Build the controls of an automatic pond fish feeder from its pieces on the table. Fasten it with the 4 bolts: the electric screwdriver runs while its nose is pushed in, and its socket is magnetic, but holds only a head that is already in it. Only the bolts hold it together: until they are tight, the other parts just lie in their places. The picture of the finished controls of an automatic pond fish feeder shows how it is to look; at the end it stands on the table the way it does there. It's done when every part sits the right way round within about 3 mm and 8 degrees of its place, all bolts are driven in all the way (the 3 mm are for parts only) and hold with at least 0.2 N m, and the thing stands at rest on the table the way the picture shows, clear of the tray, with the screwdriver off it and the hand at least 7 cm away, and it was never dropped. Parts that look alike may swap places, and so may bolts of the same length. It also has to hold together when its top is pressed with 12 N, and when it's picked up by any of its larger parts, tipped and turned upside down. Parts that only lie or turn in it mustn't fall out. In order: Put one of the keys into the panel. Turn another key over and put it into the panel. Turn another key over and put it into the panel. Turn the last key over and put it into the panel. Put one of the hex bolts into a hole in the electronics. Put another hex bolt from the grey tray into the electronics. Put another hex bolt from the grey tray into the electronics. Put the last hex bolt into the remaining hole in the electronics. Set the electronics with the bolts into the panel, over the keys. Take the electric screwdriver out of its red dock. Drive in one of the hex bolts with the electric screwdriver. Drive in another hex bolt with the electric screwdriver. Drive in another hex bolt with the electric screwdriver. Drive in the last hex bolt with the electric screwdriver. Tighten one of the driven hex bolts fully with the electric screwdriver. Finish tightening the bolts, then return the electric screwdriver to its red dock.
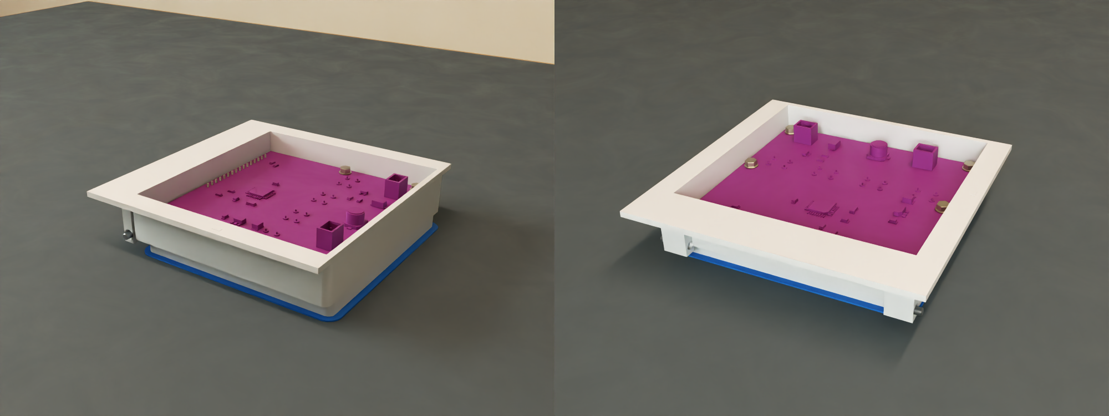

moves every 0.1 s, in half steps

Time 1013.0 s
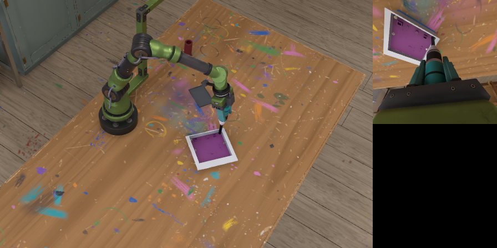C554 R562874533522597487553500585041e478788541

hold
hold
hold
hold
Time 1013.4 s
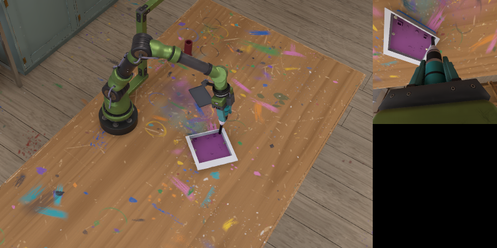C554 R562874533522597487553500585041e478788541

hold
hold
hold
hold
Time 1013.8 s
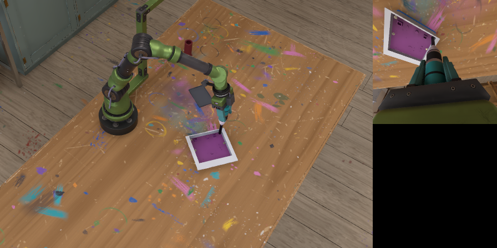C554 R562874533522597487553500585041e478788541

hold
hold
hold
hold
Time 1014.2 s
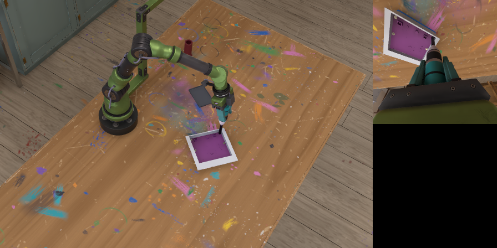C554 R562874533522597487553500585041e478788541

hold
hold
hold
hold
